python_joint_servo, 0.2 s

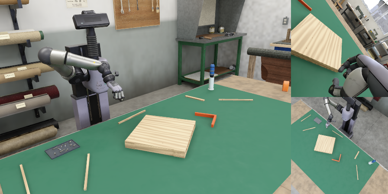R joints 146 43 48 128 -97 -57 78, 450 -77 183, 0 0 -100, 100 7 0, 9, tips 14 24 90, 15 55 91, 5 37 62, -8 33 55. Torso joints 663. Base. Camera 1460 -666 654, -74 57 -37, 62 78 -4
arm.servo_j([2.541, 0.754, 0.831, 2.231, -1.690, -0.986, 1.359])
arm.gripper.move(0.009)
arm.move_thumb(0.014, 0.024, 0.090)
arm.move_index(0.015, 0.055, 0.091)
arm.move_middle(0.005, 0.037, 0.062)
arm.move_ring(-0.008, 0.033, 0.055)
torso.move(0.663)
base.move(0.000, 0.000, 0.000)

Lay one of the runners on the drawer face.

arm.servo_j([2.433, 0.547, 0.873, 2.239, -1.805, -0.946, 1.615])
